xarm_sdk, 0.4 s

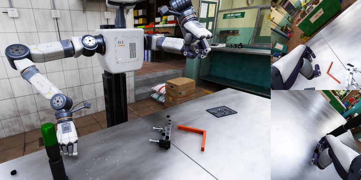R 438 -435 -5, 0 0 -100, 99 -11 0, 8, tips 17 31 105, 18 63 107, 7 43 70, -10 40 62, -21 39 56. L 637 15 369, 0 0 -100, -100 0 0, 14, tips 17 -26 107, 17 -68 108, 6 -43 74, -10 -40 66, -21 -39 60. Camera 1041 -486 474, -81 48 -35, 51 86 -2
right.set_servo_cartesian([438.2, -435.0, -4.9, -179.9, 0.2, 83.8])
right.set_gripper_position(70)
right.move_thumb(17.5, 30.5, 105.1)
right.move_index(17.8, 63.4, 106.8)
right.move_middle(6.5, 43.5, 70.2)
right.move_ring(-10.3, 40.2, 62.5)
right.move_little(-20.7, 39.1, 56.1)
left.set_servo_cartesian([637.1, 14.6, 369.5, -179.9, 0.1, -90.0])
left.set_gripper_position(128)
left.move_thumb(16.9, -26.0, 106.6)
left.move_index(17.1, -67.6, 108.2)
left.move_middle(6.0, -43.4, 74.0)
left.move_ring(-9.9, -39.9, 65.8)
left.move_little(-21.3, -39.2, 59.5)

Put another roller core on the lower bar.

right.set_servo_cartesian([438.3, -435.0, -4.8, -179.8, 0.2, 83.8])
right.set_gripper_position(37)
right.move_thumb(17.4, 33.2, 105.3)
right.move_index(17.8, 61.2, 106.7)
right.move_middle(6.5, 43.5, 67.2)
right.move_ring(-10.3, 41.2, 59.5)
right.move_little(-21.0, 40.9, 54.0)
left.set_gripper_position(127)
left.move_thumb(16.8, -25.8, 106.7)
left.move_index(16.9, -67.6, 108.1)
left.move_middle(5.9, -42.9, 73.6)
left.move_little(-21.2, -39.2, 59.6)
